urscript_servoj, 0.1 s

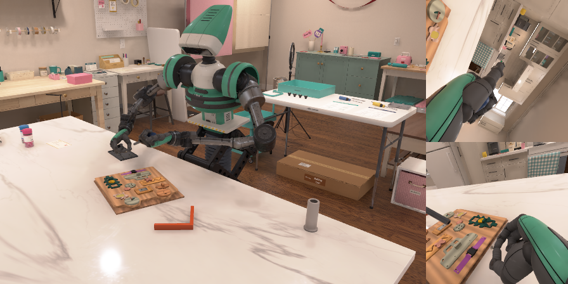R joints 18 58 -36 118 43 -24 67, 487 -109 77, 12 75 -65, 99 -7 10, 0, tips 18 39 106, 19 52 108, 6 44 65, -10 42 58, -21 41 53. L joints 34 48 -56 118 115 44 82, 550 107 271, 54 -41 73, -83 -13 55, 0, tips 66 -95 79, 21 -40 77, 5 -39 76, -11 -35 72, -29 -43 74. Torso joints 229. Base. Camera 1405 1267 713, -70 -63 -34, -68 74 2
servoj([0.3148, 1.0119, -0.6266, 2.0586, 0.7482, -0.4247, 1.1716]) # right
rq_move(255) # right
set_thumb([0.018, 0.039, 0.106]) # right
set_index([0.019, 0.052, 0.108]) # right
set_middle([0.006, 0.044, 0.065]) # right
set_ring([-0.010, 0.042, 0.058]) # right
set_little([-0.021, 0.041, 0.053]) # right
servoj([0.5881, 0.8435, -0.9814, 2.0535, 2.0056, 0.7650, 1.4230]) # left
rq_move(255) # left
set_thumb([0.066, -0.095, 0.079]) # left
set_index([0.021, -0.040, 0.077]) # left
set_middle([0.005, -0.039, 0.076]) # left
set_ring([-0.011, -0.035, 0.072]) # left
set_little([-0.029, -0.043, 0.074]) # left
set_torso([0.229])
set_base([0.000, 0.000, 0.0000])

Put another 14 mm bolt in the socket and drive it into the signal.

servoj([0.2857, 0.9770, -0.5945, 2.0623, 0.6959, -0.4470, 1.2160]) # right
set_thumb([0.018, 0.041, 0.105]) # right
set_index([0.020, 0.048, 0.106]) # right
set_ring([-0.010, 0.041, 0.058]) # right
set_little([-0.021, 0.040, 0.054]) # right
servoj([0.5887, 0.8437, -0.9808, 2.0564, 2.0129, 0.7656, 1.4187]) # left
set_thumb([0.064, -0.095, 0.080]) # left
set_index([0.022, -0.041, 0.072]) # left
set_middle([0.005, -0.041, 0.071]) # left
set_ring([-0.011, -0.036, 0.067]) # left
set_little([-0.029, -0.043, 0.072]) # left
